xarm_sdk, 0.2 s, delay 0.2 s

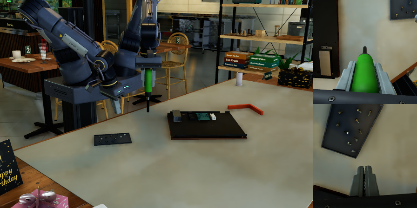R 418 -218 110, -1 28 -96, -99 12 5, 2. L 446 -61 200, -1 -1 -100, -74 -68 1, 32. Base. Camera 1395 -1073 546, -63 71 -30, 75 67 1
right.set_servo_cartesian([418.0, -218.2, 110.4, 177.1, 16.3, -98.0])
right.set_gripper_position(12)
left.set_servo_cartesian([445.8, -61.3, 199.7, 179.5, 0.0, -47.5])
left.set_gripper_position(244)
base.move(0.0, 0.0, 0.0)

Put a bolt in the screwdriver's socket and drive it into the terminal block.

right.set_servo_cartesian([401.5, -167.8, 118.4, 175.5, 40.6, -95.8])
right.set_gripper_position(0)
left.set_servo_cartesian([445.9, -61.7, 200.4, 179.5, 0.0, -47.5])
left.set_gripper_position(3)
base.move(-0.1, -0.1, 0.0)
